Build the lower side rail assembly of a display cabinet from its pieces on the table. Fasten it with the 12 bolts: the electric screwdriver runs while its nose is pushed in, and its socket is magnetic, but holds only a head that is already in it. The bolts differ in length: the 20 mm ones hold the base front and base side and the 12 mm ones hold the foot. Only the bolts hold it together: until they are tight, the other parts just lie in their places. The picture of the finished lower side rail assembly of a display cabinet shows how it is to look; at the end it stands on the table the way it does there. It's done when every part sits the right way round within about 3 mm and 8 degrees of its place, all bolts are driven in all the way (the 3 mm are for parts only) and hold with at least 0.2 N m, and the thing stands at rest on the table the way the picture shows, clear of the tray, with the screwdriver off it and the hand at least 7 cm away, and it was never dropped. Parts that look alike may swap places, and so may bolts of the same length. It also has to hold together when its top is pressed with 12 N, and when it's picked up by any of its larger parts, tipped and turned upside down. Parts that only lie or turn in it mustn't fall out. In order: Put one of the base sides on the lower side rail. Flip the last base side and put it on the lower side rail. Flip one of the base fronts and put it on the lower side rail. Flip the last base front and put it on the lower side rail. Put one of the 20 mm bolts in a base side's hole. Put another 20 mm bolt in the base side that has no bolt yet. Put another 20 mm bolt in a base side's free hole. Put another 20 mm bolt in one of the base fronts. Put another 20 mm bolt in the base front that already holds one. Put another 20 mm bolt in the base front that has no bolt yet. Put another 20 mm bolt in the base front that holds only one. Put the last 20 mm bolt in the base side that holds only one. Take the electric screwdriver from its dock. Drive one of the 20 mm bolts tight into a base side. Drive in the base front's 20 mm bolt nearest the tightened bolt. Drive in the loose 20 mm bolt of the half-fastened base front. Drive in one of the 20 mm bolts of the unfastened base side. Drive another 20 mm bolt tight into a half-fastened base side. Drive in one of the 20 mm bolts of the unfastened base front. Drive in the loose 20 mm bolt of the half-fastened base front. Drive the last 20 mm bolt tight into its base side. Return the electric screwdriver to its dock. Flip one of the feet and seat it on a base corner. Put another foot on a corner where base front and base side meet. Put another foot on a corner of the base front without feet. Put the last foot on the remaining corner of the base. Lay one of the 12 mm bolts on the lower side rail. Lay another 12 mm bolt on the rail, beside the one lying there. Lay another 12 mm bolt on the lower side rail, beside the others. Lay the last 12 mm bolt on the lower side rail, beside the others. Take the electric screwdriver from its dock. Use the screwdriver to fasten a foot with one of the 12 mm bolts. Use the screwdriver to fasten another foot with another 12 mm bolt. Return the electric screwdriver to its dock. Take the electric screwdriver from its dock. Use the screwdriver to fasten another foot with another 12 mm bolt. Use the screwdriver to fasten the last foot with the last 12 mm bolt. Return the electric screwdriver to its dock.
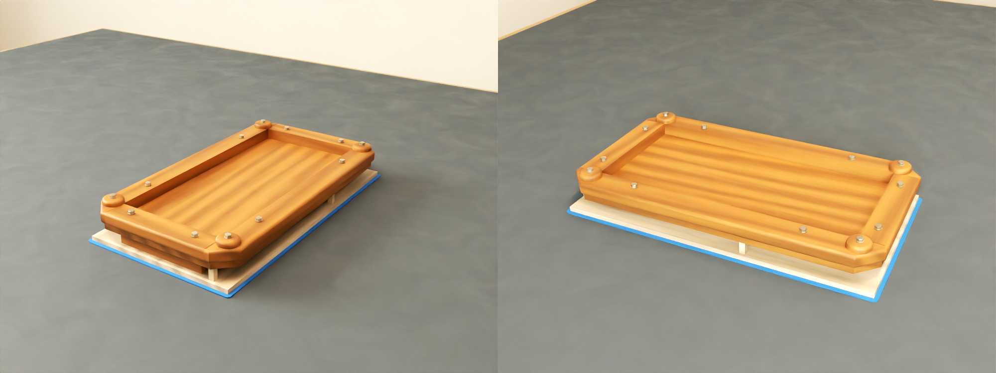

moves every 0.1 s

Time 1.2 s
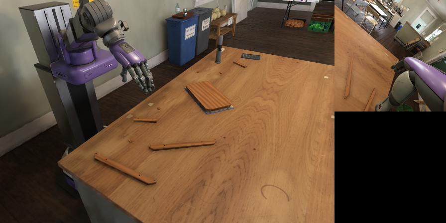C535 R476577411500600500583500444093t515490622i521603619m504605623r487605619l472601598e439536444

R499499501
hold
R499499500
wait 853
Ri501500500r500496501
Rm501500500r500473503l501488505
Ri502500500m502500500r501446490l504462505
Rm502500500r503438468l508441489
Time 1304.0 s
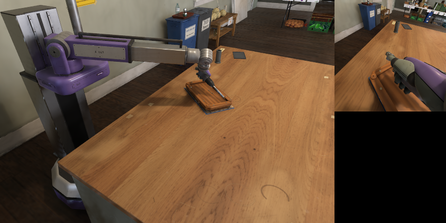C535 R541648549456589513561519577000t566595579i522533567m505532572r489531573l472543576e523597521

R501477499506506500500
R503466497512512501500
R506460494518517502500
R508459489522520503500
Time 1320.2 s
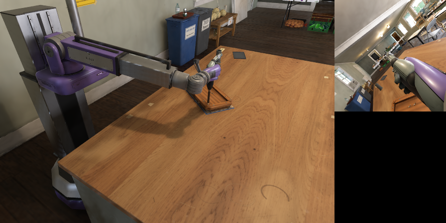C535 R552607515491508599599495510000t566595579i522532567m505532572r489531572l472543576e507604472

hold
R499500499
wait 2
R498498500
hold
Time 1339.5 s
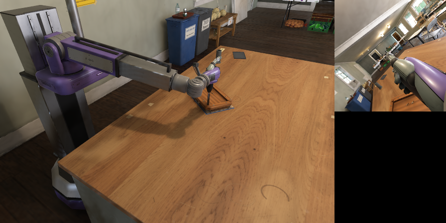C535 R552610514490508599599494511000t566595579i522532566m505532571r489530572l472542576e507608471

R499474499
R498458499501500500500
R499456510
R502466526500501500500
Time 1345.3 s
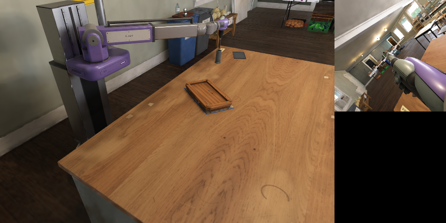C535 R601592681507505600600495493000t566595579i522532566m505532571r489530572l472542576e546593624

hold
hold
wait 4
R499499500
R499504500
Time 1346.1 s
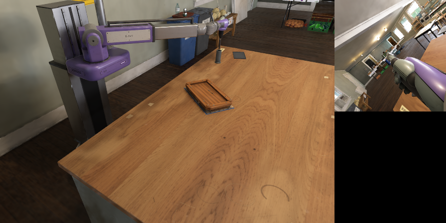C535 R601593681507506600600495493000t566595579i522532566m505532571r489530572l472542576e546594625

R499510499
R499517499
R499522499
R499526500
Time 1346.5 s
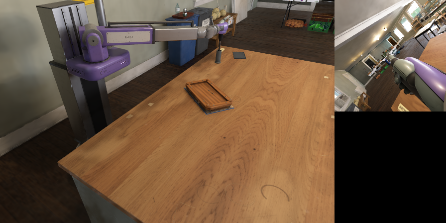C535 R601600681507506600600495493000t566595579i522532566m505532571r489530572l472542576e546600624

R499527500
R499526500
R499521499499500499500
R499517499
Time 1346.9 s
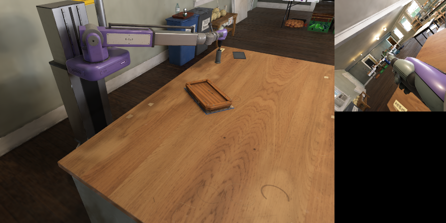C535 R601611681507506600600494493000t566595579i522532566m505532571r489530572l472542576e546609625

R499513499
R498507500
hold
R499498500
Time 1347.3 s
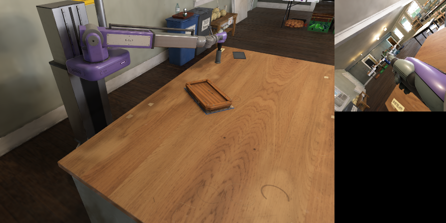C535 R601615681507506600600494493000t566595579i522532566m505532571r489530572l472542576e546613625

hold
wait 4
R499501499
R499503499
R499504499
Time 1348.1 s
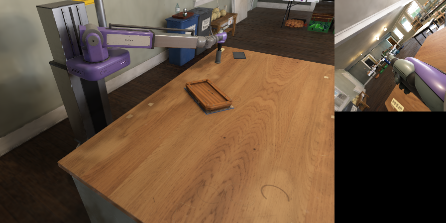C535 R601616681507506600600494493000t566595579i522532566m505532571r489530572l472542576e546614625

R499503500
R499503500
R499504500
R499504500
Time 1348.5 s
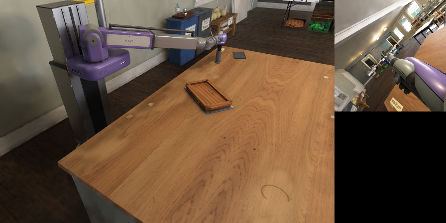C535 R601618681507506600600494493000t566595579i522532566m505532571r489530572l472542576e547616625

R499504500
R499504499
R499498500
hold
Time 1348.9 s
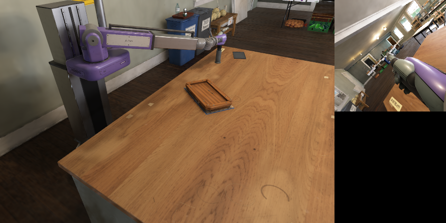C535 R601619682508507599600494493000t566595579i522532566m505532571r490530572l472542576e547616625

hold
R499498499
hold
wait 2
R499499499500500500500m500501495r500500495
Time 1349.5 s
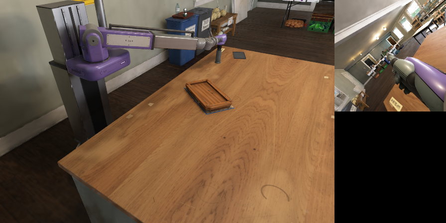C535 R601619681508506600600494493000t566595579i522532566m505532571r489530572l472542576e546616625

Ri499505512m500506512r500506510l500504506
R499498499i499527536m500531537r499526529l499516516
Ri501551541m500553542r497552536l497527518
Ri502548529r497549526l496528513
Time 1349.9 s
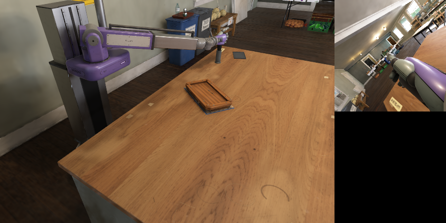C535 R601619681508507600600494493000t565595579i522566606m505569612r488565606l470562593e546616625

Ri502531510r498532510
Ri501513501m500515502r499513502l498509501
Ri500506500
Rm500506500
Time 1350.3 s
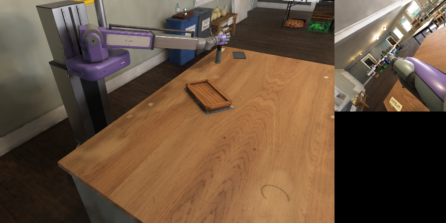C535 R601619681508507599600494493000t565595579i523588610m505591616r486587611l467576596e546616625

Ri500501500
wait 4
R499499499501500500500
R497500497502500502500
R495501495503500503500
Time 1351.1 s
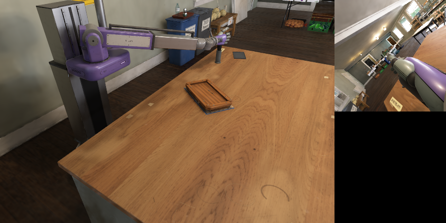C535 R601619681508506600600494493000t565595579i523588610m505593616r486587611l467576596e546616624

R493501493503500504500
R494501494503500503500
R496500496
R498499498
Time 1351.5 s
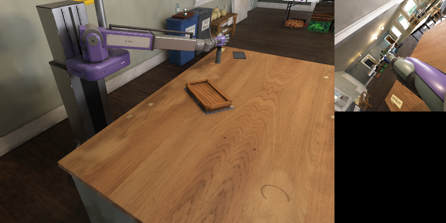C535 R599620679507502600600499493000t565595579i523588610m505593616r486587611l467576596e544617623

hold
hold
hold
Ri500493499m500492499r501492499l501493500
Ri499485497m500483497r501484497l502487498
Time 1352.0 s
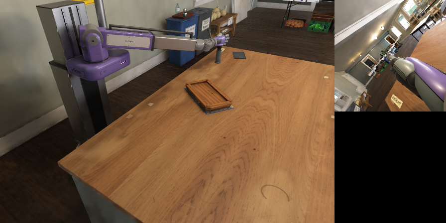C535 R599620679507502600600499493000t565595579i523585609m505588615r487583611l468572596e544617622

Ri499485497m500483497r501485496l502487497
Ri499486496m500484495r501485495l502488496
Ri499486494m500485493r501486494l502489495
Ri500487493m500486492r501486493l501489494
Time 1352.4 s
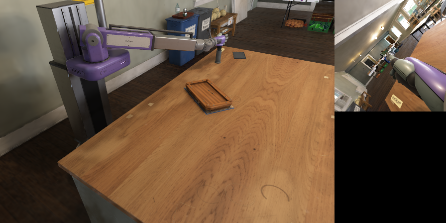C535 R599620679507502600600499493000t565595579i522565603m505566609r488563604l471556590e544617622

Ri500488492m500487491r500487492l501490493
Ri500489491m500488490r500489491l500501500
R499499499500500501500i499488490m500487489r501488490
Ri499488489m500486488r501488488
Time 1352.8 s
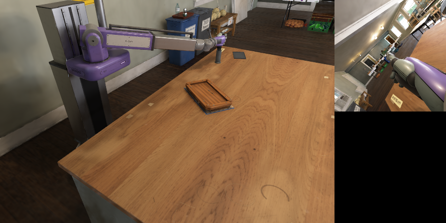C535 R599620679507502600600500493000t565595579i522550592m505550596r489547593l471555589e544617622

Ri500488487m500487486r501488487
Ri500493492m500493492l500499499
R499498500t499501500i501500500m500500499r499500500
Rt497502500i500500499m500500499r500500499l500498499
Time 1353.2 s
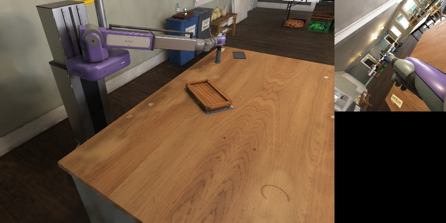C535 R599620679507502600600500493000t564596579i522542584m505542587r489540585l471554588e544617623

Rt495502500m500499498r500500498l500498499
Rt495502499m500499497l500497498
Rt496502499i500499497m500499496r500499497
Rt497501499i500498496m500498495r500498496l500498498
Ri500498496m500498495
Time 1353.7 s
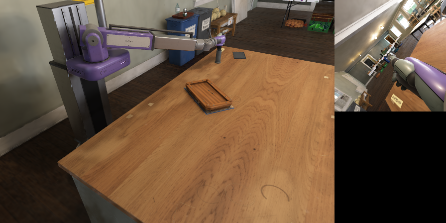C535 R599620679507502600600500493000t559598579i522541581m505540583r489540584l471551587e544617623

Ri500499496m500499495r500498496l500498499
Rt503499501i500499496m500499495l500498499
Rt506497502i500499496m500499495r500499496l500498498
Rt506497502i500499496m500499495
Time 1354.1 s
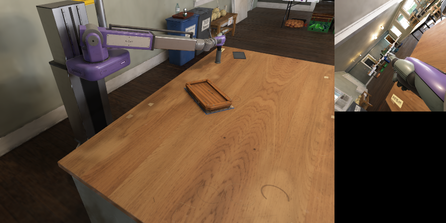C535 R599619679507502600600500493000t561597579i521540578m505539580r489539581l471549585e544617623

Rt504498501i500499496r500499496
Ri500499496m500499495l501499498
Ri500499496
Rr500499496
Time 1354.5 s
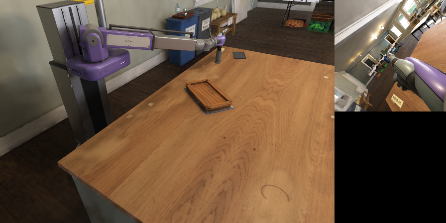C535 R599619679507502600600500493000t565595580i521539577m505539579r489539581l472549584e544617623

Ri500499496m500499495l500498498
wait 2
Ri500499496
hold
Rr500499496
